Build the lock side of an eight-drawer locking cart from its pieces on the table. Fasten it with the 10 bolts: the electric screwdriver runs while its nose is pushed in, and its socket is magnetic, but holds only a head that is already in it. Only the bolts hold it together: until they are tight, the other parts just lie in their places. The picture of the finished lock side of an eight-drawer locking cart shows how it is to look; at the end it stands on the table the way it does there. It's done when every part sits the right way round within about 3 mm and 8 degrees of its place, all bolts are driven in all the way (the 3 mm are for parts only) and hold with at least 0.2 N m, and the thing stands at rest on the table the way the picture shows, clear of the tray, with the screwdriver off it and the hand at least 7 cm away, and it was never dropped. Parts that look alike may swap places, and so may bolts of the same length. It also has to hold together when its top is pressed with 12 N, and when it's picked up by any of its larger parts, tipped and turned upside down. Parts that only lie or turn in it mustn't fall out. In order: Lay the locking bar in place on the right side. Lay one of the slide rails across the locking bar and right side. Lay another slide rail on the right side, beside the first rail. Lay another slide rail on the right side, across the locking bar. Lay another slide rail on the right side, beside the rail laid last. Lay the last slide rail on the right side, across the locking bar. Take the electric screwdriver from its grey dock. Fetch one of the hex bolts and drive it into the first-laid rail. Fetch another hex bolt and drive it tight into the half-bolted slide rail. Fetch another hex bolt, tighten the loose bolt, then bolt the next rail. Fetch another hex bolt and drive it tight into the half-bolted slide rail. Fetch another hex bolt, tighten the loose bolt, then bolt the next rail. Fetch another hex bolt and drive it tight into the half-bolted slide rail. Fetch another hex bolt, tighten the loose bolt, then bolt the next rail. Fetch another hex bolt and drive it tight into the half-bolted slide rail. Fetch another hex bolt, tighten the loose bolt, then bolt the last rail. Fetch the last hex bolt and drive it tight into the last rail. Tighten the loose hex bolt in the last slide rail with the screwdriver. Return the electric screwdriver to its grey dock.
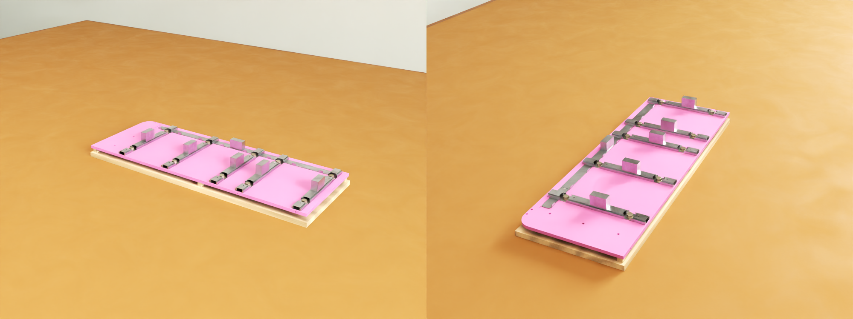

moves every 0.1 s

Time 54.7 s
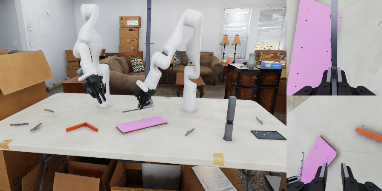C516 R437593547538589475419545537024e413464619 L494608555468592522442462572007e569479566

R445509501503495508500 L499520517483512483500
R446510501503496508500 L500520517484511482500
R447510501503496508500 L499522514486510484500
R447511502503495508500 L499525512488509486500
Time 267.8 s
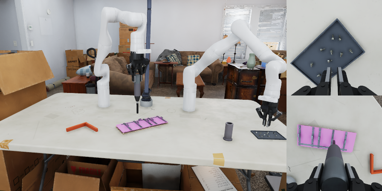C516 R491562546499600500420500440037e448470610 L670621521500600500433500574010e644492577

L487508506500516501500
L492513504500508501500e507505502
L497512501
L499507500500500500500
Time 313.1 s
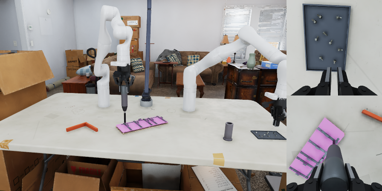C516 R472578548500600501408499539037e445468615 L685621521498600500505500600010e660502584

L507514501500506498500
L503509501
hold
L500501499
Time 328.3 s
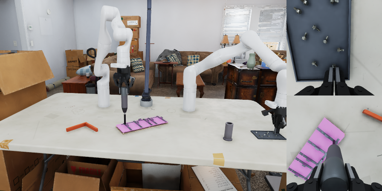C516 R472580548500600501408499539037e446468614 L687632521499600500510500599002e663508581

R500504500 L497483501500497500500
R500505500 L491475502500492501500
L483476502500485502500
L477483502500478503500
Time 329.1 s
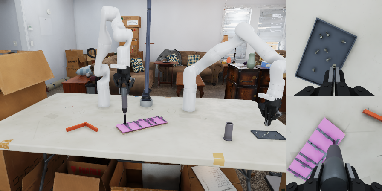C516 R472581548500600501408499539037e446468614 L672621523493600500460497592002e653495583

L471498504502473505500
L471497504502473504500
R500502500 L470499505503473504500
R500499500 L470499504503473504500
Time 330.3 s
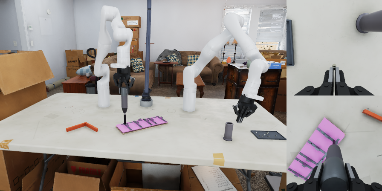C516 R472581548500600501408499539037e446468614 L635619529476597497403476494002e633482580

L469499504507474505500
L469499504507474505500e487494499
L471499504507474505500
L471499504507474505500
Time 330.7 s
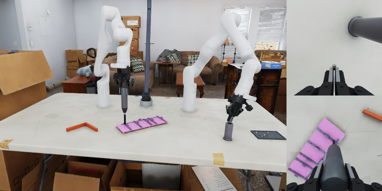C516 R472581548500600501408499539037e446468614 L622619531470595496415472456002e627480579

L471498504508474505500
L470498505509474505500
L470499504509474505500
L470500504509474505500
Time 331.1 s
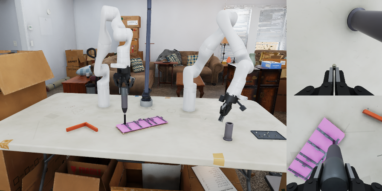C516 R472581548500600501408499539037e446468614 L612618533466594496436474428002e621478577

L470499504509474505500
L470499504510475505500
L471500504510475505500
L471500504511475505500
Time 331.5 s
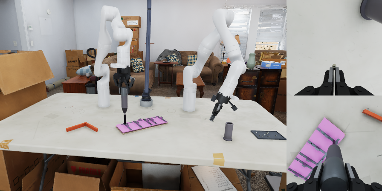C516 R472581548500600501408499539037e446468614 L599618535461592495469482406002e615476576

L471500505511475505500
L470500504511475506500
L470499505511475506500
L469498504512476506500
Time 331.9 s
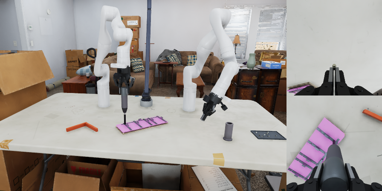C516 R472581548500600501408499539037e446468614 L587618537456590494507497400002e610476574

L469498505512476505500
L469500505513476505500
L469500504513476506500
L469500504513476506500
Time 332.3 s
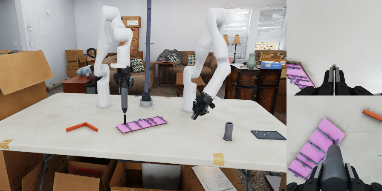C516 R472581548500600501408499539037e446468614 L572618539451587494544519412002e604475572

L469500504513476506500
L469500505514477506500
L469500505514477506500e493502495
L470500504514477506500
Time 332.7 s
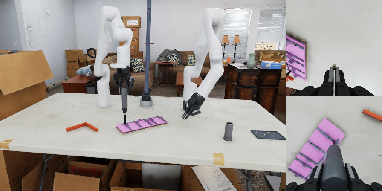C516 R472581548500600501408499539037e446468614 L559618541446584494568539438002e599476570

L471500505515477506500
L471500505515478506500
L471501505515478506500
L470500505516478506500
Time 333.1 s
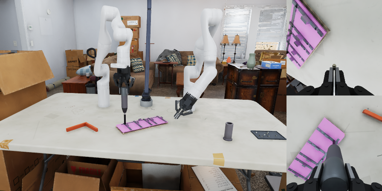C516 R472581548500600501408499539037e446468614 L546618544442581494579555474002e595477567

L470500504516478507500
L471500504516478506500
L471501504517479506500
L470500504517479506500
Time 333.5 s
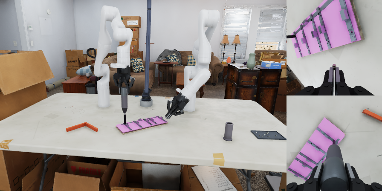C516 R472581548500600501408499539037e446468614 L533618545437577494576563514002e590479564

L471501504517479507500
L471501505517479507500
L471501504517479506500
L471500503518480506500
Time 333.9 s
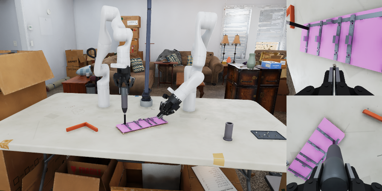C516 R472581548500600501408499539037e446468614 L521618547432573493561561552002e585482559

L471500503518480506500
L470500503519481507500
L470499505519481507500
L471499504519481507500
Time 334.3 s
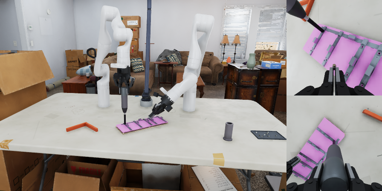C516 R472581548500600501408499539037e446468614 L510618548429570493540549578002e580486555

L470500505519481506500
L470501504519481506500
L469501504519482507500
L469502503520482507500
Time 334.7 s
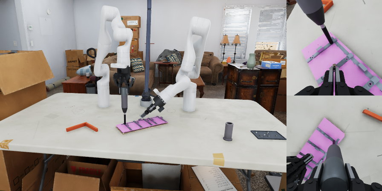C516 R472581548500600501408499539037e446468614 L498619550425566492512526596002e575491550

L469504502518484506500
L472508502515488505500e488520484
L477512501509492503500e492524481
L482516500504496502500
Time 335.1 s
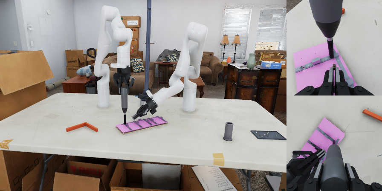C516 R472581548500600501408499539037e446468614 L484622551422562492490500599002e570499544

L487515500
L493513500500500500500
L497509500
L500508499
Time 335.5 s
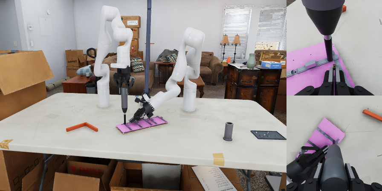C516 R472581548500600501408499539037e446468614 L480627551421561492489499599002e565505540

L500505500
hold
hold
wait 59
R500498500
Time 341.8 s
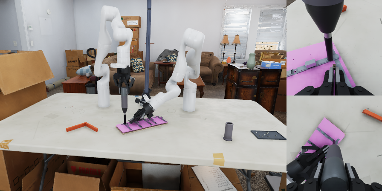C516 R472581548500600501408499539037e446468614 L480628551421561491489500599002e565506539

R500494500
R500485500
R500472500
R501462499 L501503500
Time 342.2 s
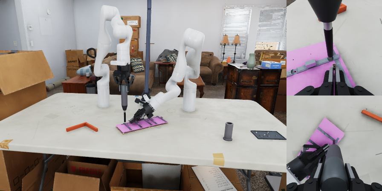C516 R472575548500600501408499539037e445467616 L480628551421561491489500599002e565506539

R500454500 L501501500
R505453503 L501499500
R513465509 L501495500500499501500
R519484513 L500491500500499505500
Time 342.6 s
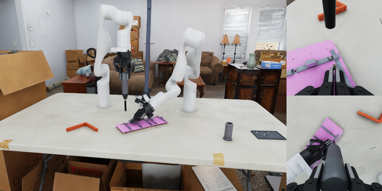C516 R475558550500600501408500539037e442466620 L481627551421561491489499599002e565506540

R515498510 L499486499499500509500
R508503504e506500503 L499484500499500513500
R503502502 L498481501499500518500
L497480500498500520500
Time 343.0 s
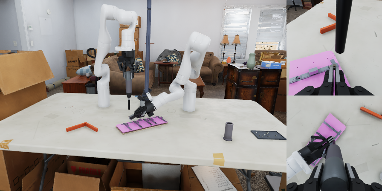C516 R479559553500600501408499539037e444466621 L480621551412547490488499599002e573513534

L498482500498500518500
L499486501499500514500
L500491500500500510500
L500495499500500506500
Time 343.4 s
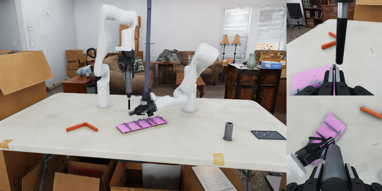C516 R479559553500600501408499539037e444466622 L480615551405528489488498599002e581526527

hold
hold
hold
hold
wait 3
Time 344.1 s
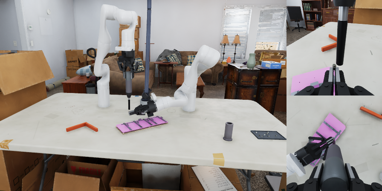C516 R479559553500600501408499539037e444466622 L480614551404526490488498599002e582528526

hold
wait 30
R500499499500502500500
R499500496500509500500
R498502494500515500500
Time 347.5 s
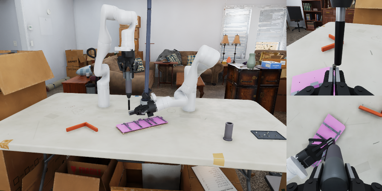C516 R478559551500600501411499546037e445466621 L480614551404526490488497599002e582528526

R498503495500518500500
R499502497500516500500 L500499500
R500502499500510500500
R500502500500505500500
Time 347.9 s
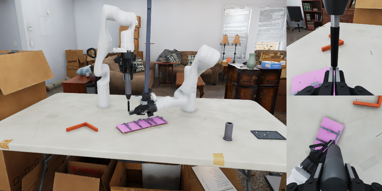C516 R478561550500600501422499562037e446466620 L480614551404526489488497599002e582527526

R500501500500506500500
R500501500500509500500
R499500500500511500500
R500500500500512500500
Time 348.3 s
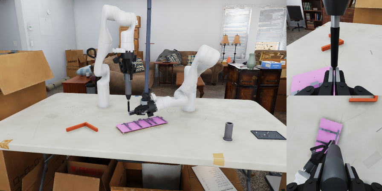C516 R478561550500600501431499572037e446466620 L480614551404526490489498599002e582527526

R500500500500512500500
R500499500500510500500
L500500500500500501500
R500500500500502500500
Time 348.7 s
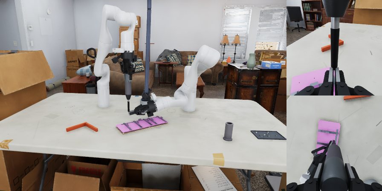C516 R478561550500600501439499579037e447466621 L480614551404525490489497599002e582528526

hold
hold
L500499500
R500499500
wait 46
L500500500500500500514
L500500500500500500504
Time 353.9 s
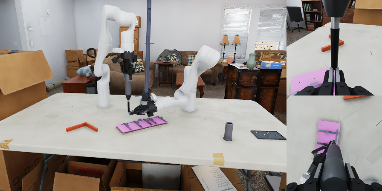C516 R478561550500600501440499580037e447466621 L480614551404525490489497599002e582528526

hold
hold
hold
L504500501
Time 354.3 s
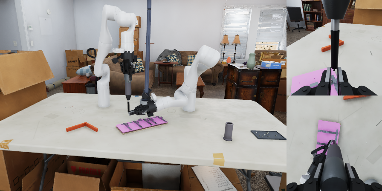C516 R478561550500600501440499580037e447466621 L480614551404525490489498599010e582528526

L509498502
L519495500497501499500
L528491498493502498500
R500497500 L535489493488504495500
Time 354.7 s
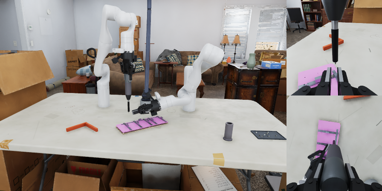C516 R478561550500600501440499580037e447466621 L487612551404526489490502599010e589524527

R500495500 L537488490482506493500
R501494498500499500500 L536488486478507492500
R501494495500496500500 L533489486476509491500
R501498493500494500500 L530489484475510491500
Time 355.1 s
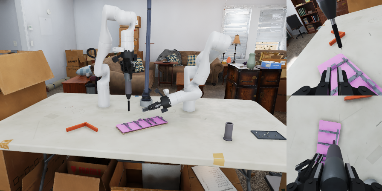C516 R478560549500600501438499578037e447467620 L502607546406533490501532595010e598508537

R501502490500492500500 L530490483475510491500
R503506488500490500500 L530489483476511491500
R503509485500488500500 L529488483476511490500
R503511482499486500500 L528488483476512490500
